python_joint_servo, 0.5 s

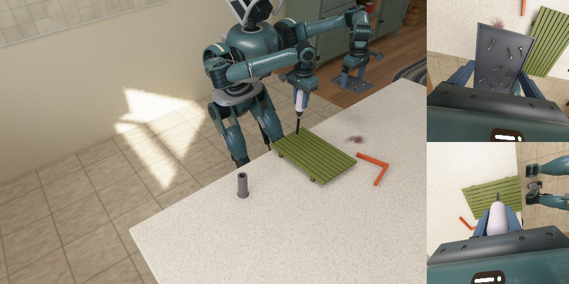R joints 111 30 -88 86 -73 103 -32, 481 -129 301, 0 0 -100, -100 0 0, 33. L joints 115 36 -98 90 -70 97 -127, 482 171 281, 0 -1 -100, 0 -100 1, 96. Torso joints 323. Base. Camera 1204 -945 1010, -67 38 -64, 55 83 -9
right.servo_j([1.932, 0.523, -1.544, 1.501, -1.269, 1.798, -0.557])
right.gripper.move(0.033)
left.servo_j([2.007, 0.636, -1.711, 1.562, -1.219, 1.692, -2.215])
left.gripper.move(0.096)
torso.move(0.323)
base.move(0.000, 0.000, 0.000)

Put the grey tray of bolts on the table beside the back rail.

right.servo_j([1.933, 0.526, -1.543, 1.502, -1.269, 1.798, -0.557])
right.gripper.move(0.000)
left.servo_j([2.011, 0.633, -1.709, 1.559, -1.216, 1.697, -2.214])
left.gripper.move(0.086)
base.move(-0.001, 0.036, 0.000)
